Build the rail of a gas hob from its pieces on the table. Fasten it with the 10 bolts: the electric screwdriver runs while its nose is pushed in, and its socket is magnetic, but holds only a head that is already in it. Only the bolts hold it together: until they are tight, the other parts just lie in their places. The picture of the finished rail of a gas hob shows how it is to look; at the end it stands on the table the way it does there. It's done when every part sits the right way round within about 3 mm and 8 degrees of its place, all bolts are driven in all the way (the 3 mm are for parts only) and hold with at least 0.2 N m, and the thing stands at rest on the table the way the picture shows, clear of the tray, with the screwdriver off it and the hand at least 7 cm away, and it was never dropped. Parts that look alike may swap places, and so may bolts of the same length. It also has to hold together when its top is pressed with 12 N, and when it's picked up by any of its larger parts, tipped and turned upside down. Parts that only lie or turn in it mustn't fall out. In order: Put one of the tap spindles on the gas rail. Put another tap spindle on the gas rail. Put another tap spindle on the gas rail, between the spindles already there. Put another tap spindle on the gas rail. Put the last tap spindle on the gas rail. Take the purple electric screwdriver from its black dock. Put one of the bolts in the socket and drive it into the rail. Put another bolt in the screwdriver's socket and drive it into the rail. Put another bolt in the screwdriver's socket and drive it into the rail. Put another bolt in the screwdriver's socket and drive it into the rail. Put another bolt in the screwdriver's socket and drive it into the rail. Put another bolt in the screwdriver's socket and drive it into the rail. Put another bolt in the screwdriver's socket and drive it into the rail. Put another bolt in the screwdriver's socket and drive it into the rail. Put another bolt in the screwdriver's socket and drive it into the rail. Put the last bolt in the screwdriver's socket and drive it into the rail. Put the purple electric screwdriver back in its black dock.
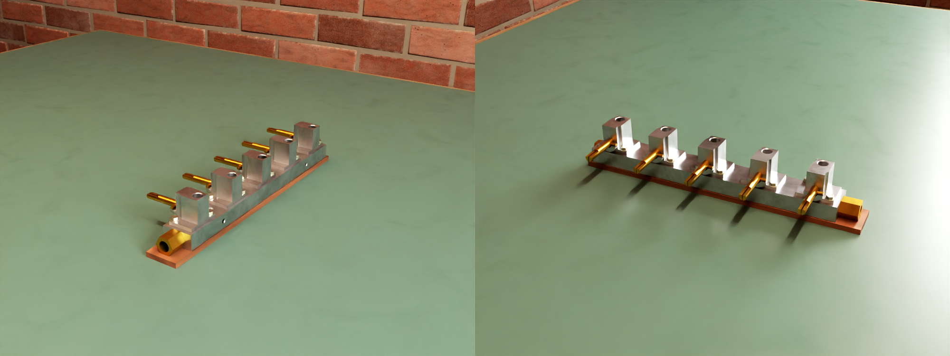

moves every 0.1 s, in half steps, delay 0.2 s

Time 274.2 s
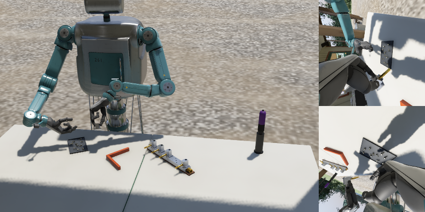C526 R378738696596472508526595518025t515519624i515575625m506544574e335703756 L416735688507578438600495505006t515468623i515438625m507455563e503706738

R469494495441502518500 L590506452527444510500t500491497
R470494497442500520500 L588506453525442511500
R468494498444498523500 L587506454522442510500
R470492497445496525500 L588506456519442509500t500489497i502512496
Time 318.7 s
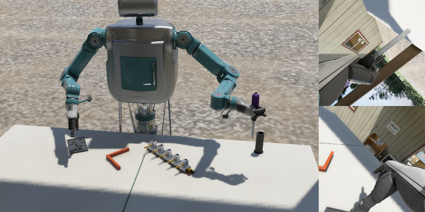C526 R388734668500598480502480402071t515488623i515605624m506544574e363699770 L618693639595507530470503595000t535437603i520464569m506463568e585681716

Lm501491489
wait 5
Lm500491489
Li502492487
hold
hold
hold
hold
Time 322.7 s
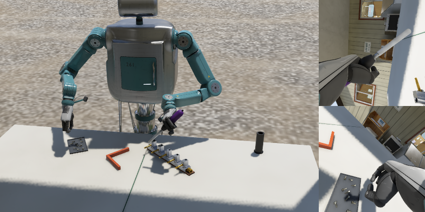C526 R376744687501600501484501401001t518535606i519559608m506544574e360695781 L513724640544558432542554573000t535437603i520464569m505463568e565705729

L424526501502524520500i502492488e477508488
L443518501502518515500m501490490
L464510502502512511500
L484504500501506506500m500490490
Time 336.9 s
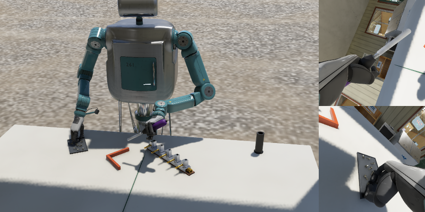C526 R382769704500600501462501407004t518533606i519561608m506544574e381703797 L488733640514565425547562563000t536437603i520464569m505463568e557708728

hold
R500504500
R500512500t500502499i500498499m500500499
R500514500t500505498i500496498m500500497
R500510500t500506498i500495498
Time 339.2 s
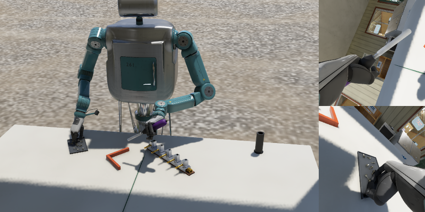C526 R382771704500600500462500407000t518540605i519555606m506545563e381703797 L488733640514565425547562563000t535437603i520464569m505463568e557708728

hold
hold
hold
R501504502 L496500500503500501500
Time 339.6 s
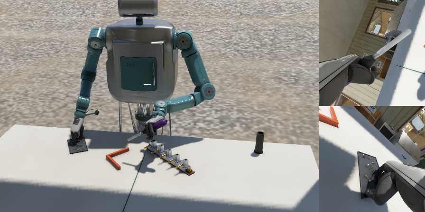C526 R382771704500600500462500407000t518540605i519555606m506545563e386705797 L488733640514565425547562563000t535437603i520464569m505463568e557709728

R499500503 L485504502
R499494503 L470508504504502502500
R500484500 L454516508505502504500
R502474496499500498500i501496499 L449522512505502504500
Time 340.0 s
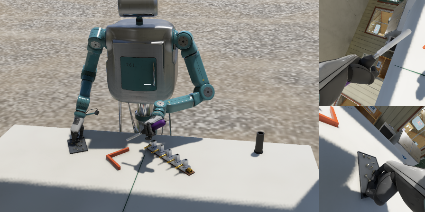C526 R382771704500600501462501407000t518540605i519555606m506545563e386705798 L486734641514566426547562563000t535437603i520464569m505463568e556709728

R513466487499498494500 L463514508
R530462473498496489500t501504498 L481506504501502502500
R549470457499494482500i501496498 L488504503501502502500
R562482447499492475500 L488504503
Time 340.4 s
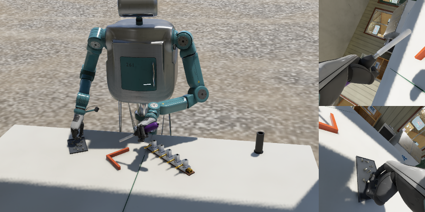C526 R384765702503600500463501407000t518540605i519554607m506545563e385704798 L477737642512567427546562564000t535437603i520464569m505463568e548712728

R569488443500492472500t500505498 L489502502503500501500e496498493
R573490443502492471500 L492500502
R572488444500492472500
R568486446500492472500i500495497
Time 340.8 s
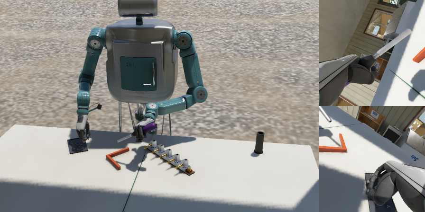C526 R398761691520598501469507405000t518541605i520554607m506545563e384708788 L475738643511568427546561564000t535437603i520464569m505463568e547712727

R568488442500492472500
R570492438501490469500
R570492438501490469500
R571490440502492471500
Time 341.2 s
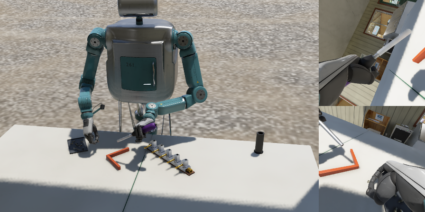C526 R414758678540592503477513404000t518541606i519554607m506545563e387712775 L475738643511568427546561564000t535437603i520464569m505463568e546712727

R571488442503492473500
R567486449502492476500
R558486464502494483500
R543486479499498491500
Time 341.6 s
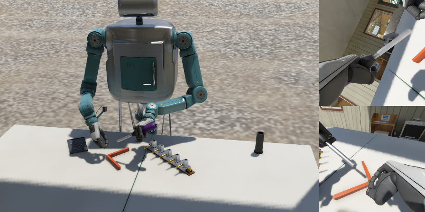C526 R430755666558581508487519403000t518541606i519554607m506545563e391714760 L475738643511568427546561564000t535437603i520464569m505463568e546712727

R526490489e506500487
R514496492499500498500
R506498494e489496490
R506498499
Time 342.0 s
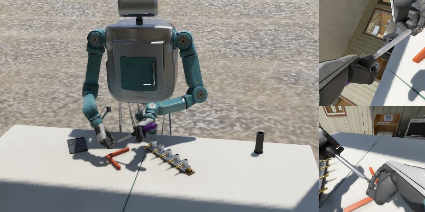C526 R439753661563577509490520402000t518541606i519554607m506545563e395714753 L475738643511568427546561564000t535437603i520464569m505463568e546712727

hold
R503500501
hold
hold
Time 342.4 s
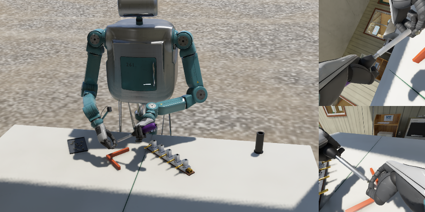C526 R440752661563577509490520402000t518541606i519554607m506545563e394713752 L475738643511568427546561564000t535437603i520464569m505463568e546712727

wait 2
Rt502508495i502492495m500500501
Rt502513491i503487491
Rt503514491i503486491
Rt502515490i502486490
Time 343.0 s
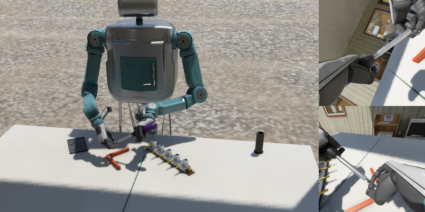C526 R440753661563577509490520402000t518541606i520554607m506545563e394713752 L475738643511568427546561564000t535437603i520464569m505463568e546712727

Rm500500499
hold
hold
hold
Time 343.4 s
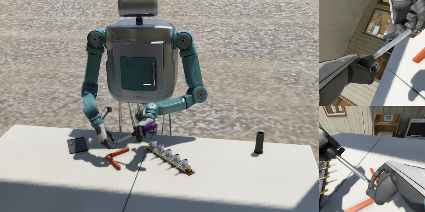C526 R440753661563577509490520402000t518541606i519554607m506545563e394713752 L475738643511568427546561564000t535437603i520464569m505463568e546712727

hold
hold
hold
hold
hold
hold
hold
hold
hold
Rt502515491
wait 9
Li503492488
hold
hold
Li502492488
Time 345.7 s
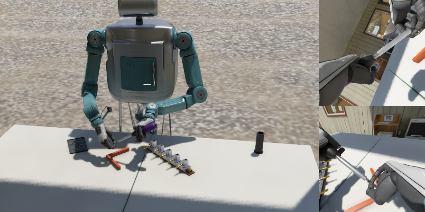C526 R440753661563577509490520402000t518541606i519554607m506545563e394713752 L475738643511568427546561564000t535437603i520464569m505463568e546712727

hold
hold
hold
hold
hold
hold
Li501492488
Lm500490490
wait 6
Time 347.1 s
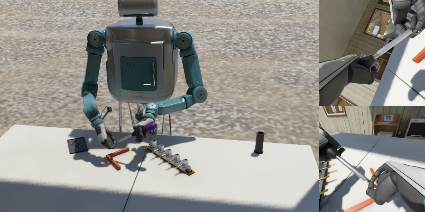C526 R440753661563577509490520402000t518541606i519554607m506545563e394713752 L475738643511568427546561564000t535437603i520464569m505463568e546712727

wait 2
R498490504 Li502492488
R496480509 Lm501491490
R496480509502500499500
R499488505
R501492502
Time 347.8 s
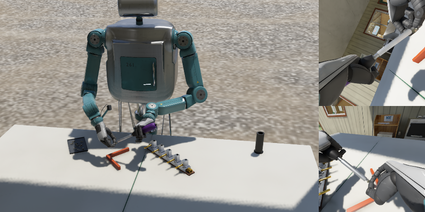C526 R439750662563577509490520402000t518541606i519554607m506545563e393713752 L475738643511568427546561564000t535437603i520464569m505463568e546712727

R504494500
R508496498
R508496498
R508494498
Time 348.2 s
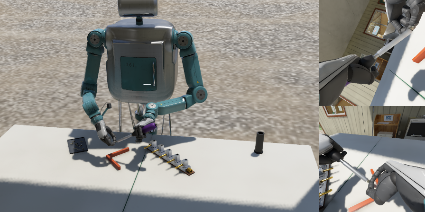C526 R440748662563577510490520403000t518541606i519554607m506545563e393713753 L475738643511568427546561564000t535437603i520464569m505463568e546712727

R511492498 Lm501490490
R515490498
R519490496t503514491
R519490496 Li503492488
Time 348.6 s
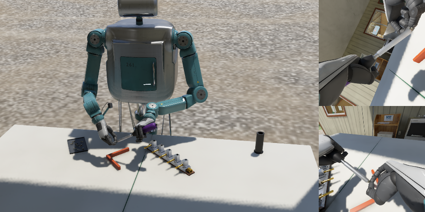C526 R441747662563577510490521403000t518541606i519554607m506545563e394713752 L475738642510568428546561564000t535437603i520464569m505463568e547712727

R514492496i503485489
R512492497
hold
R504498500 Lm502490490
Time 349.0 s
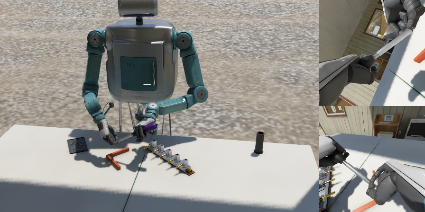C526 R443747661563577510490521403000t517541606i519554607m506545563e395713751 L476738642510568428546562564000t535437603i520464569m505463568e547711727

R498500501
R497500502
R501500502 Li502492488
hold
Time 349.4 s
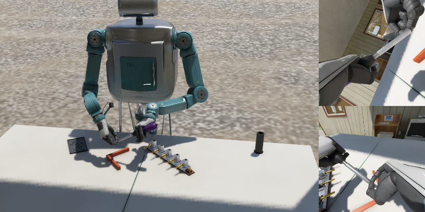C526 R442747661563577510490520403000t517541606i519554608m506545563e395713751 L475738642510568428546561564000t536437603i520464569m506463568e547711727

R504500500 Lm500490490
hold
hold
Li501492488
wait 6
Rt504514492
hold
hold
Li502492488
hold
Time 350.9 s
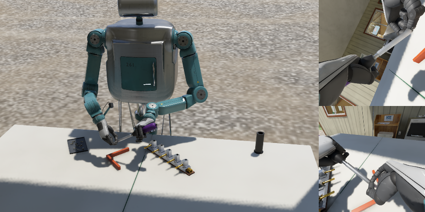C526 R442747662563577510490520403000t518541606i519554608m506545563e395713752 L475738642510568428546561564000t535437603i520464569m506463568e547712727

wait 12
Li503492488
hold
hold
hold
hold
hold
hold
Li502492488
hold
hold
hold
hold
Lm500491489
Li501491488
hold
hold
hold
Lm501490490
hold
hold
hold
Li502492488
Ri504485488
hold
Li503491488m501490490
hold
hold
Rt505513493
Lm501490490
hold
hold
hold
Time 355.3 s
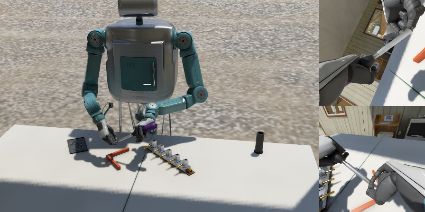C526 R442747662563577510490520403000t518541606i519554608m506545563e395713752 L475738642510568428546561564000t535437603i520464569m506463567e547712727

hold
hold
hold
Li502491489
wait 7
Li501492488
hold
Rt503510495i503488491
Rt501504498i501496497
Rt500499500i500501500
Rt500498500
Ri500502500 Li502492488
Rt501497500i500503500
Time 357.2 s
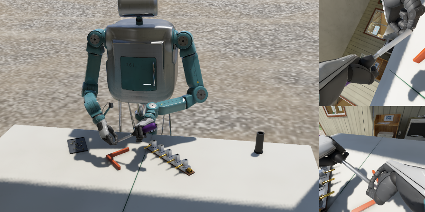C526 R442747662563577510490520403000t518541606i519555608m506545563e395713752 L475738642510568428546561564000t535437603i519464569m506463567e547712727

Rt500495501i499505500
Rt500496500
Rt500498500i499504500
Rt500499500i500501500m500499505
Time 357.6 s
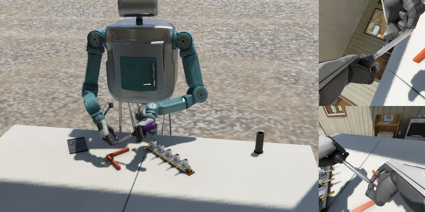C526 R442747662563577510490520403000t518537606i519558607m506545563e395713752 L475738642510568428546561564000t535437603i520464569m506463567e547712727

Rt500499500m500498507
R497502502500498500500i500499500m500499508
R490506503500496500500i500500501m500500508 L501498502
R483510503500488500500i500499500m500500502 L506494503499502498500
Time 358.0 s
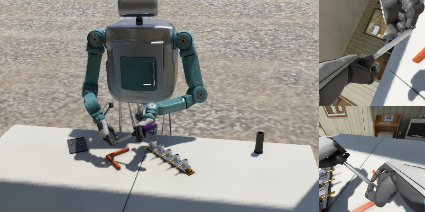C526 R443747661563577510491520403002t518535606i518561608m506544567e395713751 L475738643511568427546561564000t535437603i520464569m506463567e546712727

R480510502501478502500m500500503 L514488504500504496500
R481508499501470502500t500502500i500497499m500500501 L518480510497510488500i503492488
R486508499500466500500t501504498i501496498m500500498 L520474518492516479500
R487508498499464498500t500500501i500499500m500501501 L517472532488522468500
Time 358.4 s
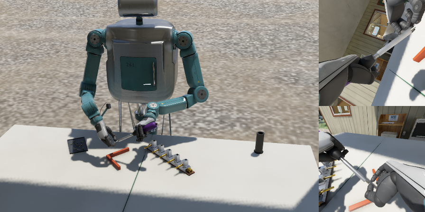C526 R440749662562577516499520402002t518534606i518560608m506543573e391712750 L476737643511567427548561563000t535437603i520464569m506463567e548711727

R488508500499464498500t500499501i500501501 L513470541485526458500
R491504501500474500500 L514468543482528457500
R496502500500486500500t500499500 L513470541481528460500
R498502501500494500500 L513472541478528459500i502492488e552468490
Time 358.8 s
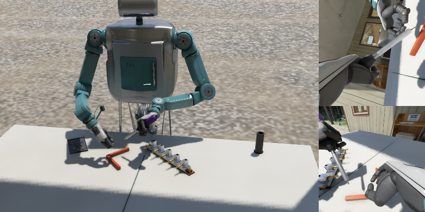C526 R437750663556577531525520405000t518536606i518558608m507544574e386708741 L480731649513558419570552549000t536437603i520464569m506463568e559707727

L511472542476528459500
L512472544475528461500
L514472543474526464500
L514476540474524467500m500490491
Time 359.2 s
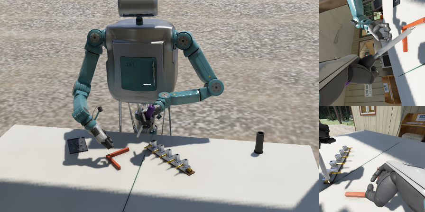C526 R436751663554577535531520407002t518535606i518559608m507544574e386707739 L482724658510539409591533524000t536437603i520464569m506463567e570701726

L512482537475522469500i501492488
L509494523481514479500
L506506510492508491500
L503514505497504495500
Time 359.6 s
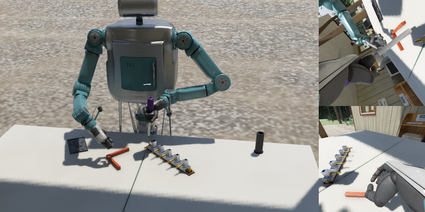C526 R436751663554577535531520407002t518535606i518559608m507544574e386707739 L485718667499519402599511502000t536437603i520464569m505463568e579694726

L502516503498502497500m501491490
L502512503499502498500
L501506502499502498500
hold
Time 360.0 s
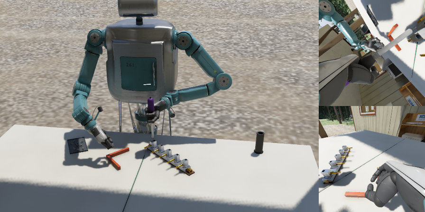C526 R436751663554577535531520407002t518535606i518559608m507544574e386707739 L485720668496513401600505497000t535437603i520464569m505463568e580693727

L500500500
hold
hold
hold
Li502492488
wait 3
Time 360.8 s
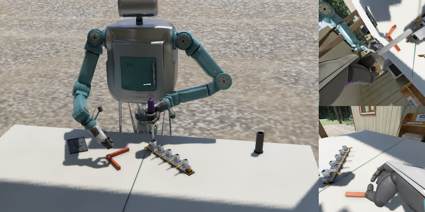C526 R436751663554577535531520407002t518535606i518559608m507544574e386707739 L486721668496512401600505496000t535437603i520464569m505463568e580693728

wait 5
Lm501491489
hold
hold
Li503492488
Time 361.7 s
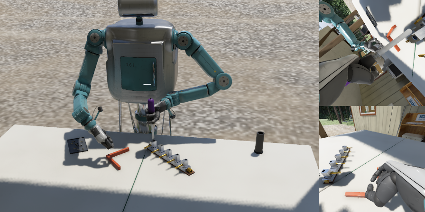C526 R436751663554577535531520407002t518535606i518559608m507544574e386707739 L486721668496512401600505496000t535437603i520464569m505463567e580693728

hold
hold
hold
Lm501490490
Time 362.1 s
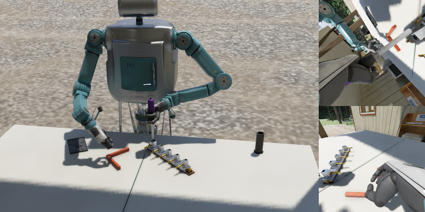C526 R436751663554577535531520407002t518535606i518559608m507544574e386707739 L486721668496512401600505496000t536437603i520464569m506463567e580693728

hold
Li502491489
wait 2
Li501492488
hold
Lm500490490
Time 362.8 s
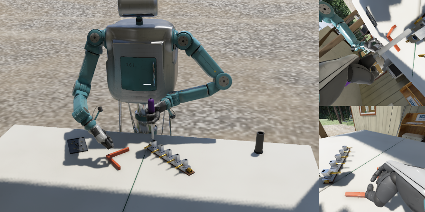C526 R436751663554577535531520407002t518535606i518559608m507544574e386707739 L486721668496512401600505496000t536437603i520463569m506463567e580693728

hold
hold
hold
hold
hold
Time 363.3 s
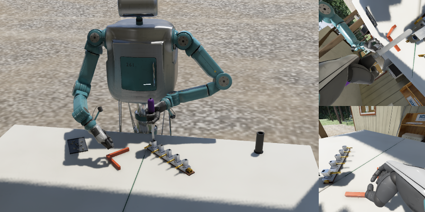C526 R436751663554577535531520407002t518535606i518559608m507544574e386707739 L486721668496512401600505496000t535437603i520464569m505463567e580693728

hold
hold
hold
hold
hold
hold
Li502492488
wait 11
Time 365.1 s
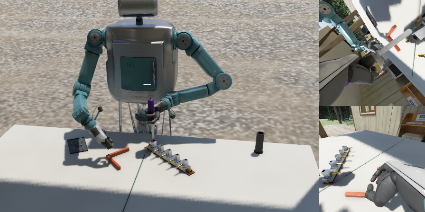C526 R436751663554577535531520407002t518535606i518559608m507544574e386707739 L486721668496512401600505496000t535437603i520464569m505463567e580693728

Lm501490490
hold
Li503492489
hold
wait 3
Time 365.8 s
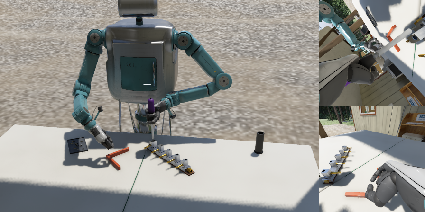C526 R436751663554577535531520407002t518535606i518559608m507544574e386707739 L486721668496512401600505496000t535437603i520464569m506463567e580693728

hold
Li502492488
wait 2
L502500499499500503500
L503498501497500506500i501492488
L503498501
hold
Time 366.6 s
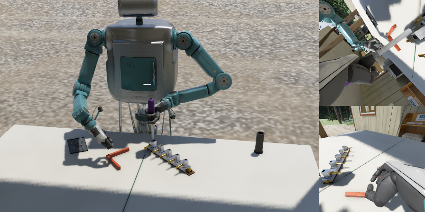C526 R436751663554577535531520407002t518535606i518559608m507544574e386707739 L486721668495511401600506496000t536437603i520464569m506463567e580693728

hold
hold
hold
hold
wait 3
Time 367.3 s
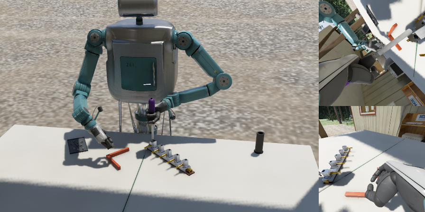C526 R436751663554577535531520407002t518535606i518559608m507544574e386707739 L486721668495510401600507496000t535437603i520464569m506463567e580693728

hold
hold
hold
Lm500490491
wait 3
Li502492489
hold
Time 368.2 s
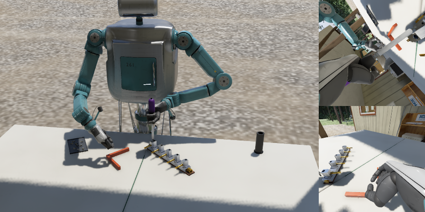C526 R436751663554577535531520407002t518535606i518559608m507544574e386707739 L486721668495510401600507496000t535437603i520464569m505463568e580693728

Lm501491490
hold
hold
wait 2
Li503492488
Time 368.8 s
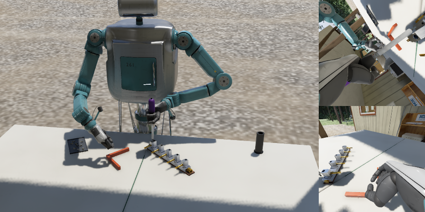C526 R436751663554577535531520407002t518535606i518559608m507544574e386707739 L486721668495510401600507496000t535437603i520463569m505463568e580693728

hold
hold
hold
hold
Li502492488
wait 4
Li501492488
hold
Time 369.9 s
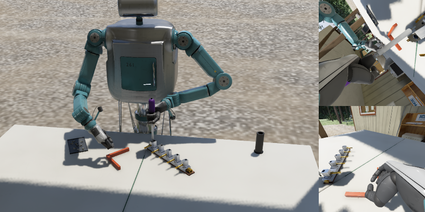C526 R436751663554577535531520407002t518535606i518559608m507544574e386707739 L486721668495510401600507496000t536437603i520464569m505463568e580693728

Lm501491489
hold
hold
hold
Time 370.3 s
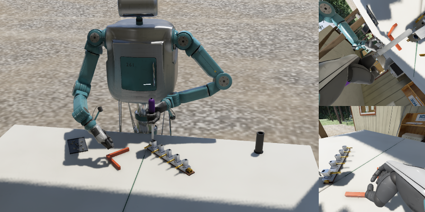C526 R436751663554577535531520407002t518535606i518559608m507544574e386707739 L486721668495510401600507496000t535437603i520464569m506463567e580693728

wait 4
Lm501490490
hold
Li502491489
hold
L500502500
L499506498
L499508498
L499506498
L500506500m500490490
